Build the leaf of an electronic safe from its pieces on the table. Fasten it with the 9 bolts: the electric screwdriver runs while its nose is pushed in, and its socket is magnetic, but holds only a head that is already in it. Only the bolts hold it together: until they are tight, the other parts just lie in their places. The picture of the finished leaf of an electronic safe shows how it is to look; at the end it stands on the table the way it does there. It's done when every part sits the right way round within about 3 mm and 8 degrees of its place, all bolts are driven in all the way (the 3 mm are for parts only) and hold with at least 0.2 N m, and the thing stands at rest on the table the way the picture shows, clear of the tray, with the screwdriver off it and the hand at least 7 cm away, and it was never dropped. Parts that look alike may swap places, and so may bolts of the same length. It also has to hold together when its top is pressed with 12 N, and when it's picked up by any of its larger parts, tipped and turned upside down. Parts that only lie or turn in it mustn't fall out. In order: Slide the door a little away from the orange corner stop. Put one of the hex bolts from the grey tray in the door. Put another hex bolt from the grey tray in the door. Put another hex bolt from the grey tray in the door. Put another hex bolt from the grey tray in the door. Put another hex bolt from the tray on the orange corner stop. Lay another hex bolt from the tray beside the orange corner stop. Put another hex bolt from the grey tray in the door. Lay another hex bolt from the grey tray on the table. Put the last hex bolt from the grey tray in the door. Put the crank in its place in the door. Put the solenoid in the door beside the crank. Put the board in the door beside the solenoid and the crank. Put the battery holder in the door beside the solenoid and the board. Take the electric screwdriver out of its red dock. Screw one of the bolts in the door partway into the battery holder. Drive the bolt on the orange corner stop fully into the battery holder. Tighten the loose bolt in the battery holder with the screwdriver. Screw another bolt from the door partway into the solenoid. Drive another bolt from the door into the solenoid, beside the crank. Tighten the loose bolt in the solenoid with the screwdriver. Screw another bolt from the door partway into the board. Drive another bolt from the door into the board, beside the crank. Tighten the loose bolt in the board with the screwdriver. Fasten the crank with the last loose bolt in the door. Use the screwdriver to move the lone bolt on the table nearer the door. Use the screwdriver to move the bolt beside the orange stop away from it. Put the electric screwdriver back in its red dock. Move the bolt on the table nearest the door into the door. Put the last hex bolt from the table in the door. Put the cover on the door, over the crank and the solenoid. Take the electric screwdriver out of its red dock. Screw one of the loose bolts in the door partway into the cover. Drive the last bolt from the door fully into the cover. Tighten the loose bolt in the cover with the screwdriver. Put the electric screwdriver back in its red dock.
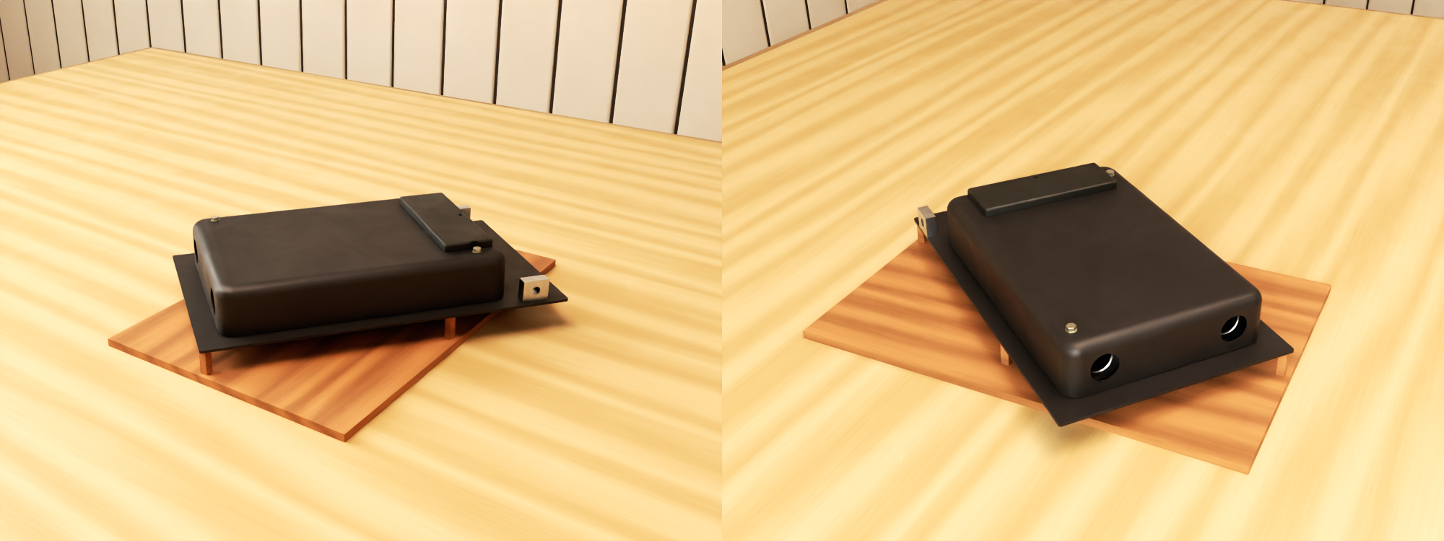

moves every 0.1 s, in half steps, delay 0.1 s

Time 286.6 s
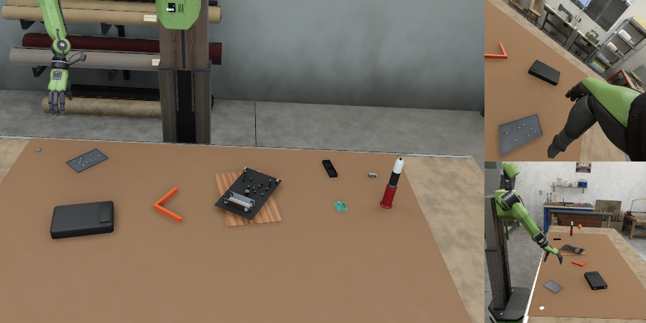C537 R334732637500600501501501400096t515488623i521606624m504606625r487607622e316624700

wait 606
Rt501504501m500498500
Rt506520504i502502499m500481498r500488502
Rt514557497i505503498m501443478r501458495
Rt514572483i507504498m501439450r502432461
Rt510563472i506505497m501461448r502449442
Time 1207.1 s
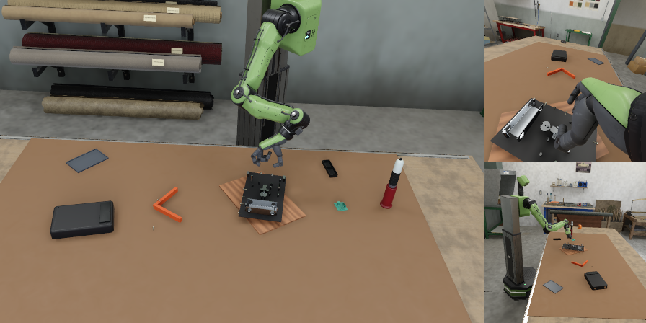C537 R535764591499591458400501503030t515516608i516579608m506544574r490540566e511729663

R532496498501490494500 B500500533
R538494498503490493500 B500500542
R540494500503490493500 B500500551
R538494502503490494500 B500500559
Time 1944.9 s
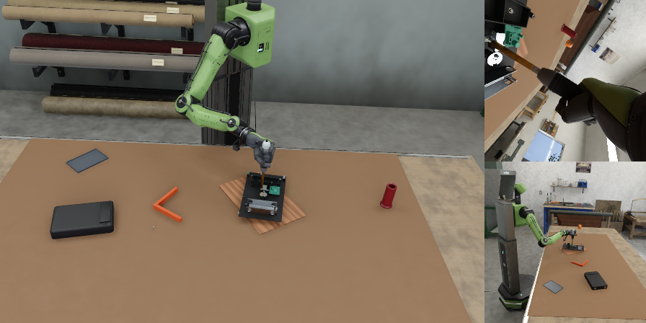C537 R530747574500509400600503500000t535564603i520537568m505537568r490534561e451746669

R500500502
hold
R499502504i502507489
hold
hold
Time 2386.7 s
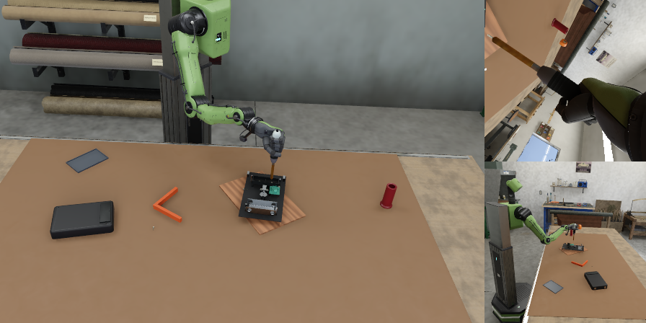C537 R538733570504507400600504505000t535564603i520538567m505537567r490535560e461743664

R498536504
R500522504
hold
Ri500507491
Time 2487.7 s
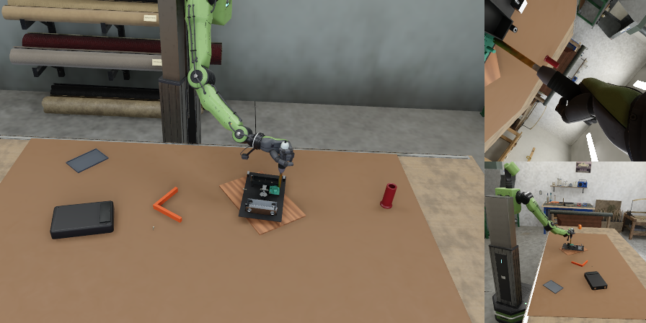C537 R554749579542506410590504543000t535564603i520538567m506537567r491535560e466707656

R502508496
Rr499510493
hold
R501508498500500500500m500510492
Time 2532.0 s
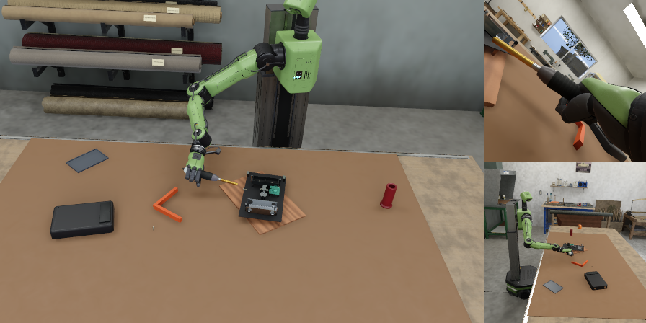C537 R463792590481582446504445416000t535564603i520538567m506537567r490535560e458753709

Rm500510492
hold
hold
hold
hold
Rm499510492
Rr499509493
hold
hold
hold
hold
hold
hold
Rm501510492
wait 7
Ri501507491m500510492
Rr500509493
hold
hold
hold
R503502500500498500500m499510493
R506508498
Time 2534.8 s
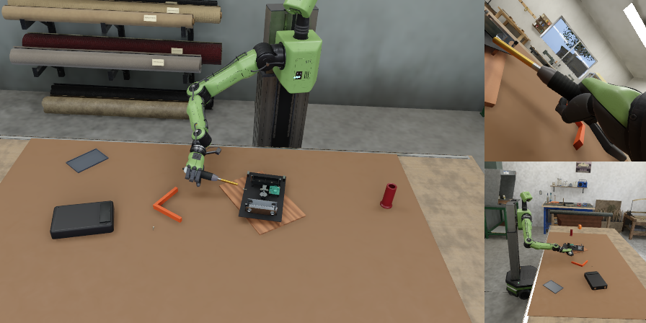C537 R463792590481582446504445416000t535564603i520538567m506537567r491535560e458753709

R509516496499496498500
R512518496497494500500
R513516498r499509493
R512512499499496498500
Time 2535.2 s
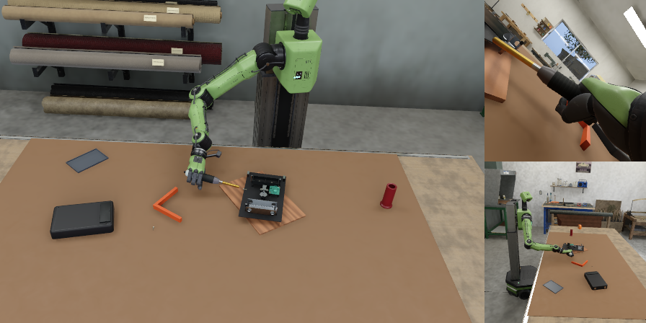C537 R465795589482581444507444417000t535564603i520538567m505537567r491535560e461757709

R510510500
R508508501499498498500
R507504503500498500500m500510492
hold
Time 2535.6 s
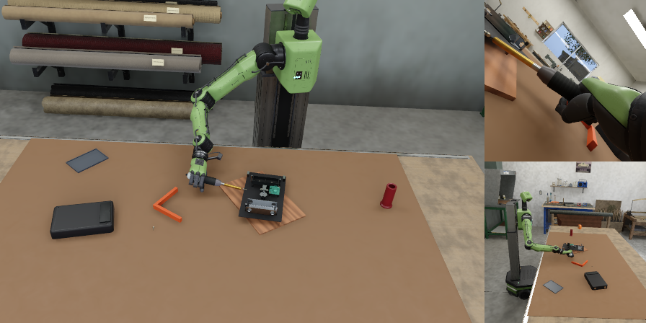C537 R467797589483580443508443418000t535564603i520538567m505537567r491535560e463760708

hold
hold
R501498502
Rm501510492
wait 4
Rm500510492r499509494
hold
hold
hold
Rm499510492
hold
hold
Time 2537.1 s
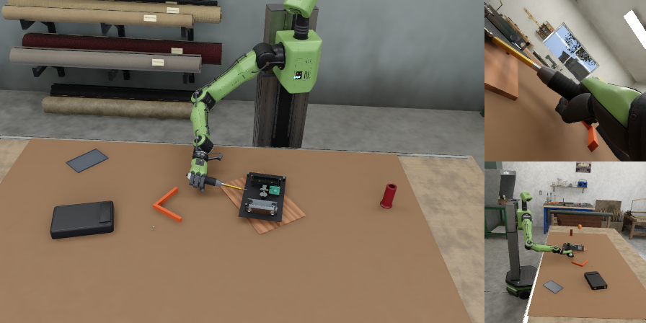C537 R467798589483580443509443418000t535564603i520538567m506537567r490535560e463760708

hold
hold
hold
hold
Rr499509493
Rm500510492
hold
hold
Rm501510493
hold
hold
hold
hold
hold
hold
hold
Rm500510492
hold
hold
Rm499510492
hold
hold
hold
Rr500509493
hold
hold
hold
hold
Rm500510492
hold
Rr499509493
Rm501510492
hold
hold
hold
hold
hold
Rm500510492
hold
hold
Rm499510492
Ri500507491
hold
hold
hold
hold
Ri501507491
hold
hold
hold
Rm501510492
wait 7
Rm500510493
hold
R505496504r499509494
R510494503m499510492
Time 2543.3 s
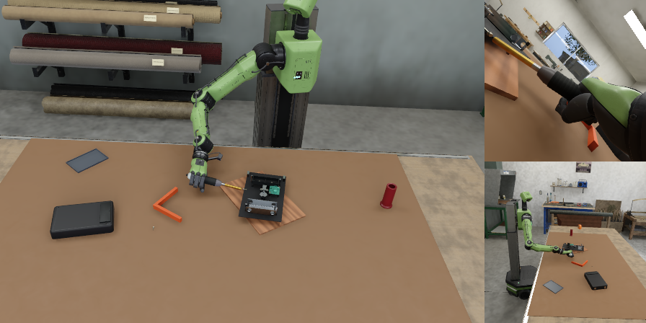C537 R467798589483580443509443418000t535564603i520538567m506537567r490535560e463760708

R510494503
hold
hold
R502498503
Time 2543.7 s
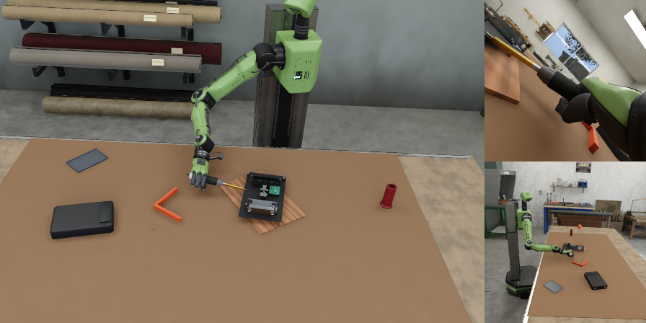C537 R468797589483580443509443418000t535564603i520538567m505537567r490535560e463761708

Rr499509493
hold
hold
Ri501507491
Rm501510492
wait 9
Rr500509493
Rm499510492
R502500503
hold
hold
hold
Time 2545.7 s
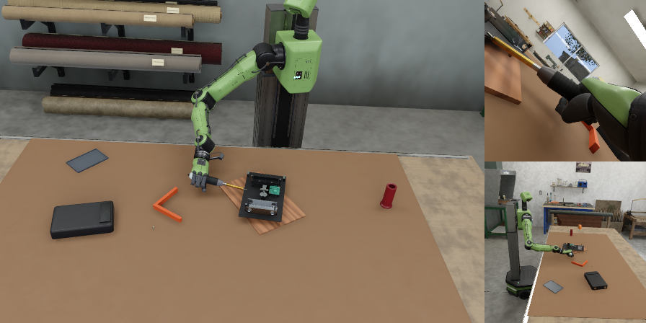C537 R469797589483580443509443418000t535564603i520538567m506537567r491535560e463761709

Rr499509493
hold
Rm500510492
hold
hold
hold
hold
hold
Rm501510492
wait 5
Rm500510492
hold
hold
R503496500m499510492
hold
R504496502
hold
hold
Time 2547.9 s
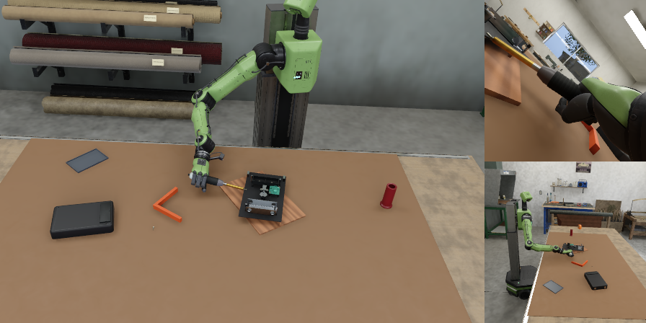C537 R469797589483580443509443418000t535564603i520538567m505537567r490535560e464761708

R501500502
R502500503
R504498502
hold
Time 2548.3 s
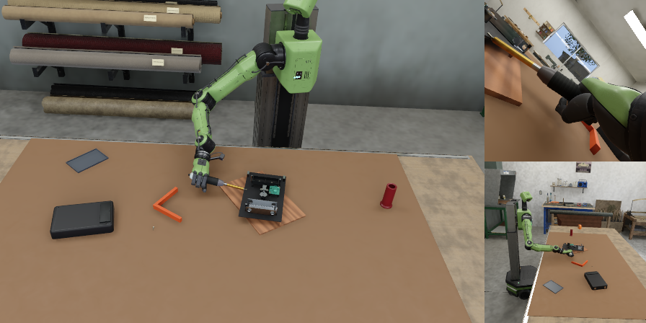C537 R469797589483580443509443418000t535564603i520538567m505537567r490535560e464761708

Rm500510492
hold
hold
hold
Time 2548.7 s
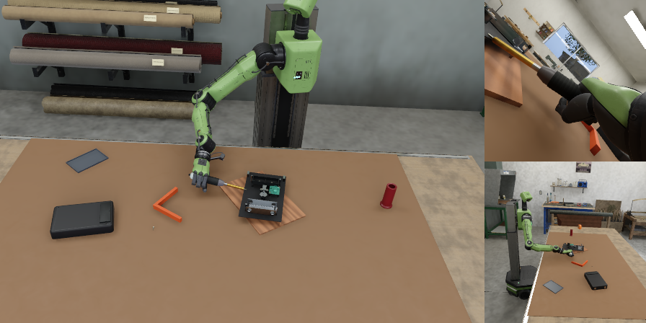C537 R469797588483580443509443418000t535564603i520538567m505537567r490535560e464761708

hold
Rm501510493
hold
hold
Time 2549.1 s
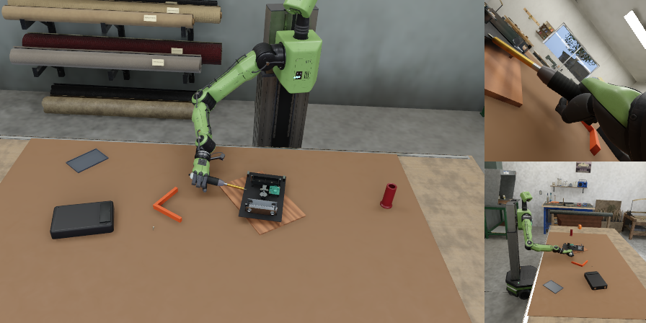C537 R469797588483580443509443418000t535564603i520538567m505537567r490535560e464761708

hold
hold
hold
Rm500510492
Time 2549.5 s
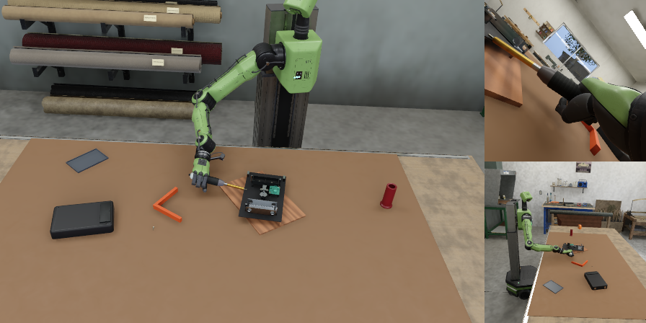C537 R469797588483580443509443418000t535564603i520538567m506537567r491535560e464761708

hold
hold
Rm499510492
hold
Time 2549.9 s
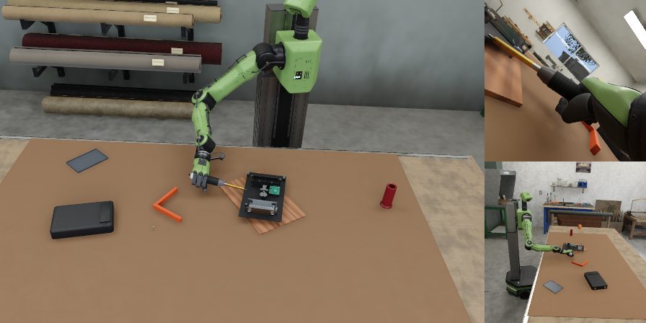C537 R469797588483580443509443418000t535564603i520538567m506537567r490535560e464761708

hold
R502498503
hold
Rr499509494
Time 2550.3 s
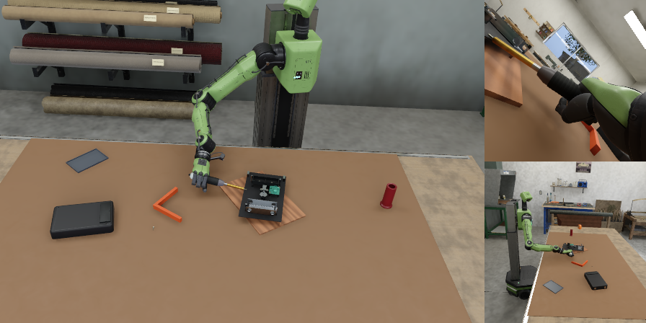C537 R469797588483580443509443418000t535564603i520538567m505537567r490535560e464761708

R501500502
hold
hold
hold
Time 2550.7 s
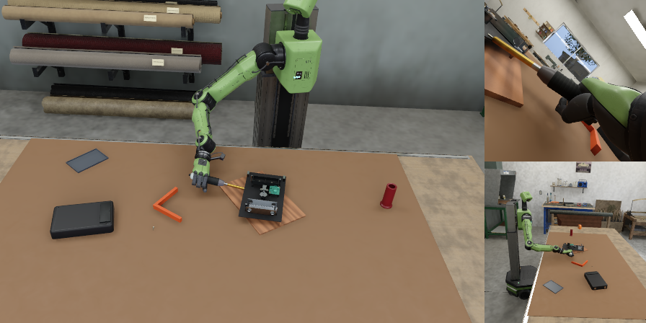C537 R470797588483580443509443418000t535564603i520538567m505537567r490535560e464762708

Rr499509493
Rm501510492
hold
hold
hold
hold
hold
Rm500510492
Ri501507490
hold
Rm499510492
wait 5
Ri500507491
Rm500510492
hold
R502496503
Rr500509493
R500496503
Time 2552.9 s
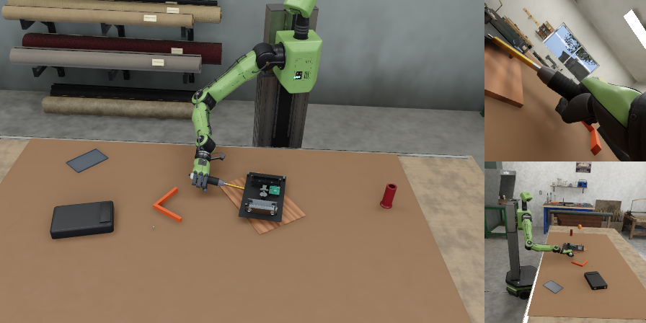C537 R470797589484580443509443418000t535564603i520538567m505537567r490535560e464761708

R497498502m501510492
R496498501i501507491
R497496502
R497494502
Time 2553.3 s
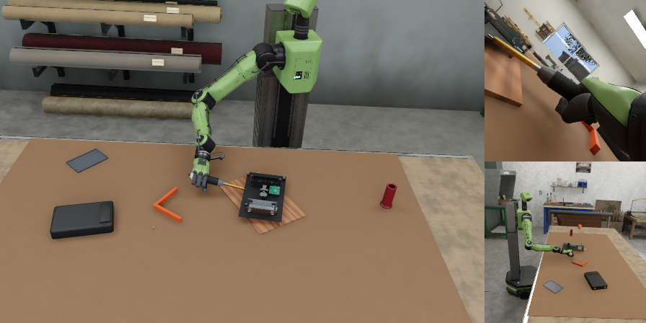C537 R469797588483580443509443418000t535564603i520538567m506537567r491535560e464761708

R497492502
R500490503
R500488503
Rr499509493
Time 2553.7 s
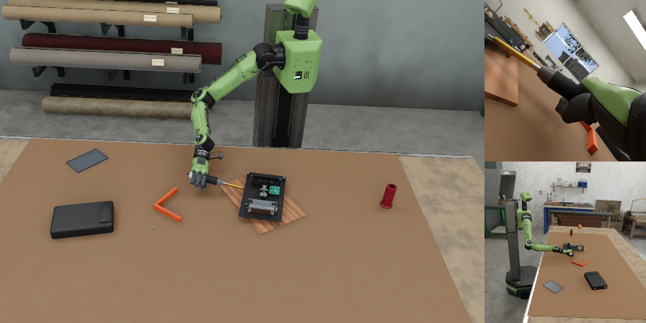C537 R468796588483580442509443418000t535564603i520538567m506537567r491535560e463760708

Rm499510493
hold
hold
hold
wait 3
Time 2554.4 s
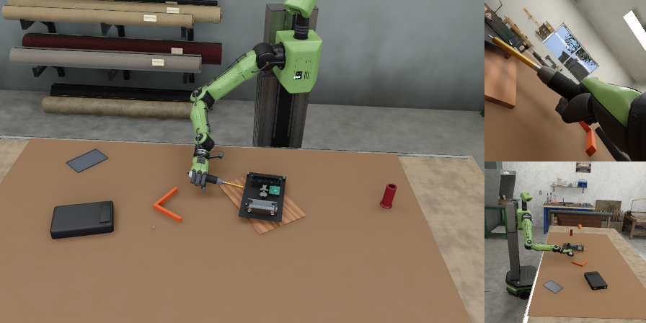C537 R468795589483580442509443418000t535564603i520538567m505537567r491535560e462759708

hold
Rm500510492
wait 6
Ri501507491m501510492r499509494
hold
hold
hold
hold
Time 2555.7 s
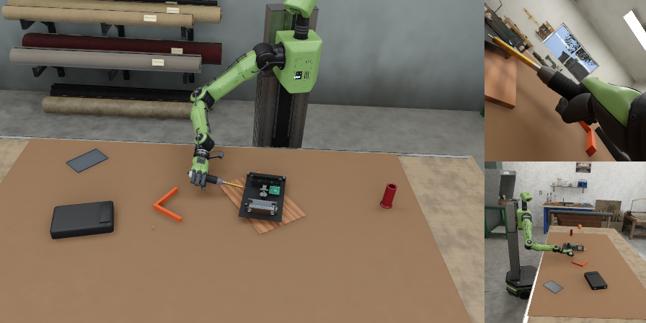C537 R468795589483580442509443418000t535564603i520538567m506537567r490535560e462759708

hold
Rm500510492
R501494502
R501486502
R502472503m499510492r499509493e498472501
R502460503e503458500
R502450503e506448501
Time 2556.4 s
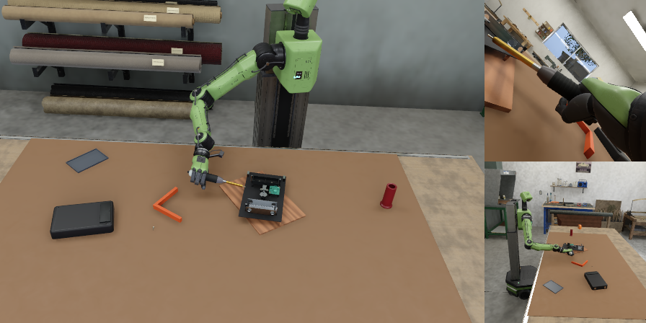C537 R468791588483580442509443418000t535564603i520538567m505537567r490535560e462755708

R501444504e504442502
R500436503e503434500
R500428503e506426501
R501424502e508422501
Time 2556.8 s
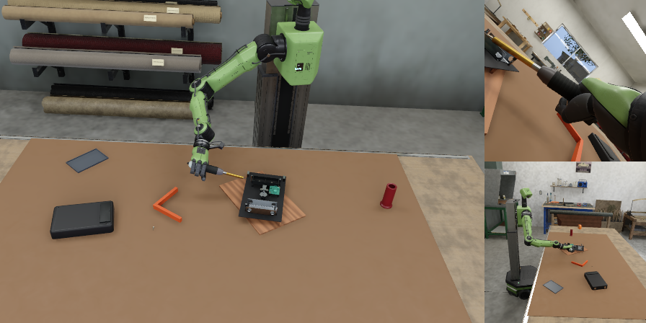C537 R468781589483580442509443418000t535564603i520538567m505537567r490535560e461746708

R501422502e513416501
R502424503e518416502
R500426503e524416503
R500430503m501510492e530418504
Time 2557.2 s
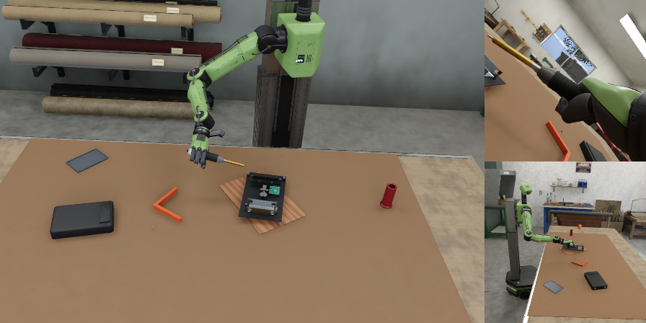C537 R468764588483579442509442419000t535564603i520538567m505537567r490535560e458728708

R500438503e534424503
R502446503e538434505
R502456503e541442505
R501466502e541454505
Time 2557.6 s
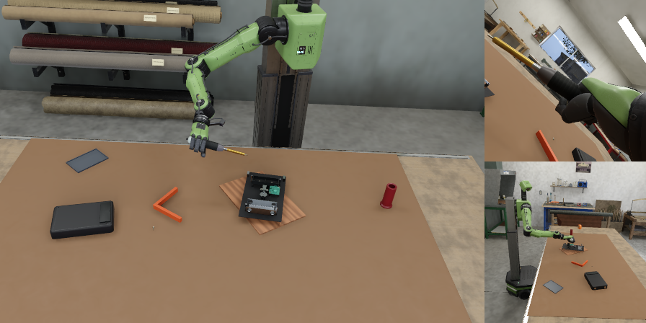C537 R468753589483579442509442419000t535564603i520538567m506537567r490535560e457719708

R500478503e540466504
Re534478503
Rm500510492e528486502
R501498502
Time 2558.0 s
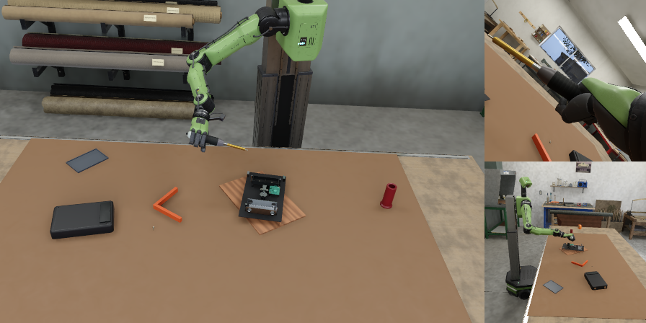C537 R468749589483580442509443418000t535564603i520538567m506537567r490535560e460714708

hold
hold
Rm499510492
hold
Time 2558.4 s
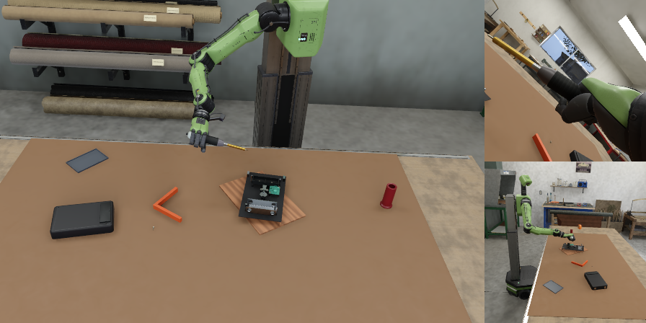C537 R468749589483580442509443418000t535564603i520538567m506537567r490535560e462713708

R506496501 B500500504
R514496500499498498500 B500500511
R527498493497496500500 B500500520
R539500490496496501500 B500500528
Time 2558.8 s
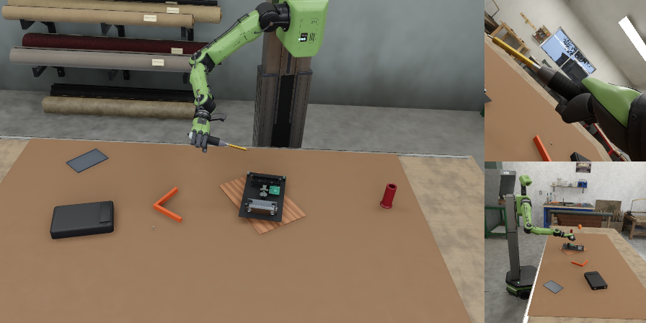C537 R473749586485579441511442419000t535564603i520538567m505537567r490535560e464715705

R547500488496496501500m500510492r500509493 B500500536
R547498489496496500500 B500500543
R546500491 B500500550
R543500492497498499500 B500500556
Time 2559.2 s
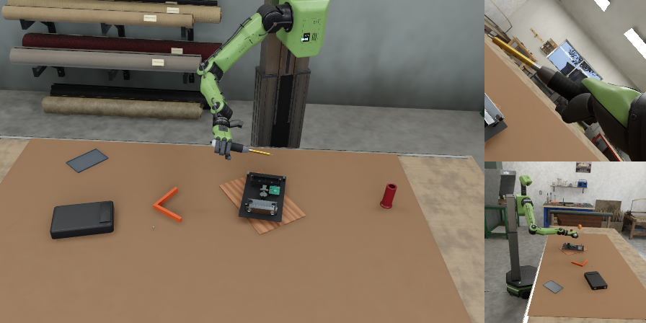C537 R496749576491577437520440423000t535564603i520538567m505537567r491535560e474721696

R544500493497498499500 B500500561
R542500496497496499500 B500500567
R540500499 B500500572
R538500499498498501500m501510493 B500500577
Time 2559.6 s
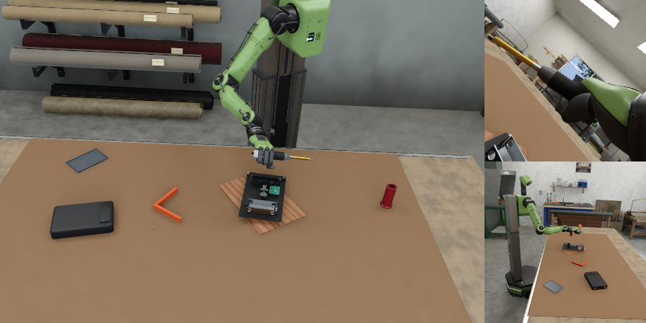C537 R537750566503576435534438429000t535564603i520538567m505537567r491535560e492727680

R534500503498498501500 B500500581
R530500503r499509493 B500500583
R523498506 B500500586
R519498508 B500500587
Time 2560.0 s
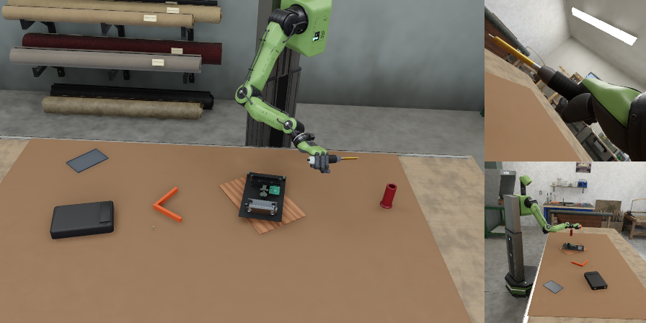C537 R594750565520575437552437442000t535564603i520538567m506537567r491535560e524731663

R514498507 B500500588
R510498506500498498500m499510493 B500500589
R505500506 B500500588
R499500506 B500500587
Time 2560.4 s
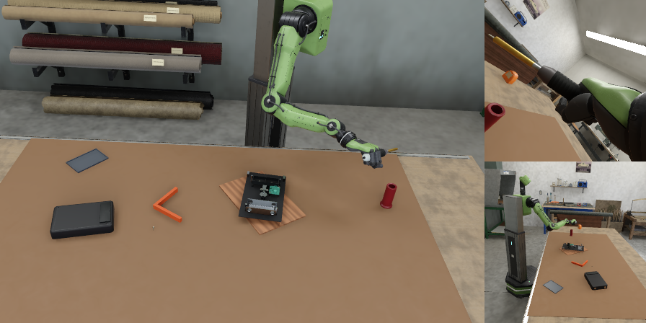C537 R637750577534575443564437455000t535564603i520538567m506537567r491535560e544732657

R493498503 B500500585
R490496499 B500500583
R487496495502500501500 B500500579
R482498492r499509494 B500500575
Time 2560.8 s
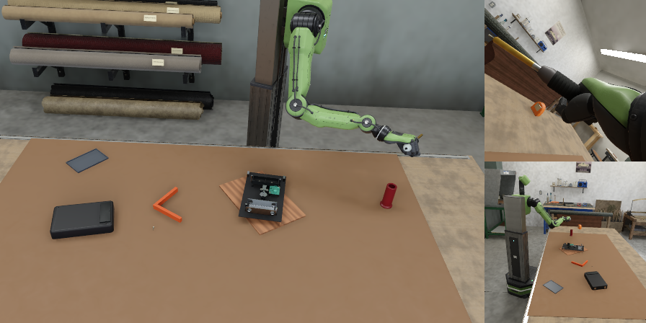C537 R678750599547575453573437473000t535564603i520538567m505537567r491535560e568732654

R477498487502502501500 B500500570
R476496482 B500500564
R473496479503502502500 B500500559
R472496476 B500500552
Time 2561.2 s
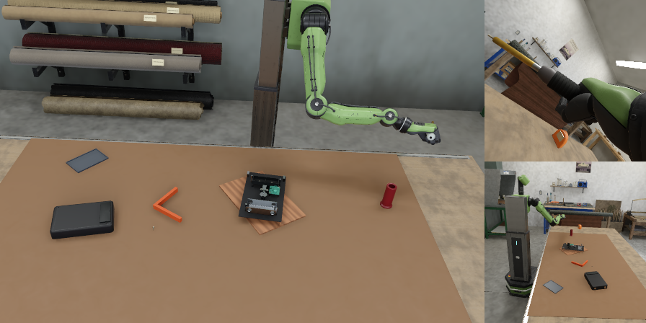C537 R706750623556575465577438489000t535564603i520538567m505537567r490536560e588729652

R473496473 B500500546
R471496469503502502500r499509493 B500500538
R472496465 B500500532
R473496465504504504500 B500500524
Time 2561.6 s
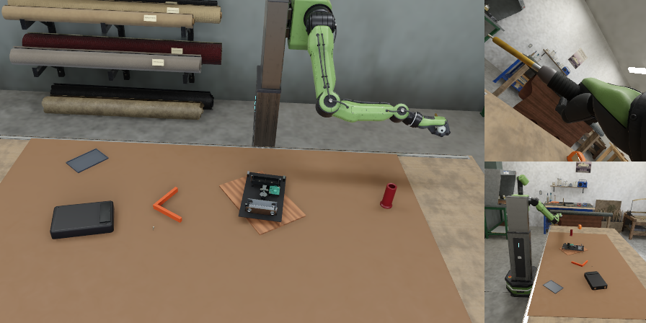C537 R716749634558576472579439496000t535564603i520538567m505537567r490536560e595725650

R472496463503504506500i500506491 B500500516
R473496459503504506500 B500500507
R473496459503504506500
R477496466503504506500m501510493
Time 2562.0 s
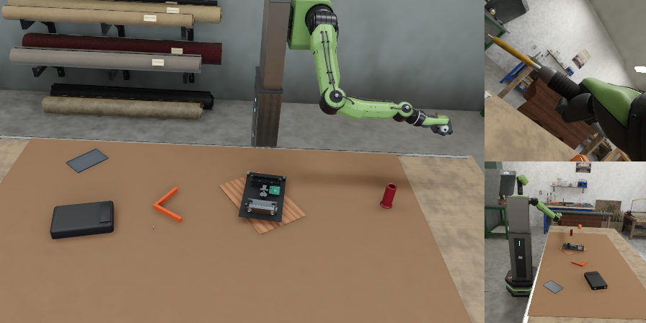C537 R717749634556578474581441497000t535564603i520538567m505537567r490536560e597718645

R484496479
R492498489
hold
hold
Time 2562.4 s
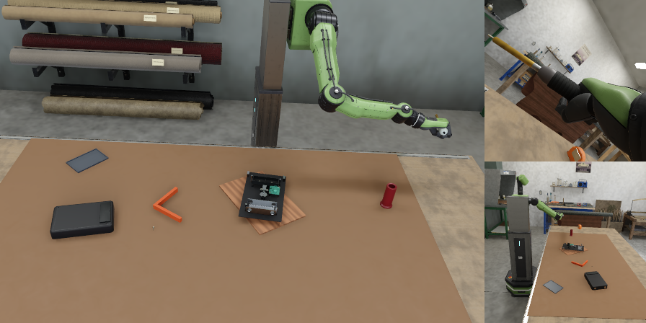C537 R714749628554580474582443495000t535564603i520538567m506537567r490536560e595713642

Rm500510493
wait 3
R499498501m499510493
B500500498
R496498496 B500500494
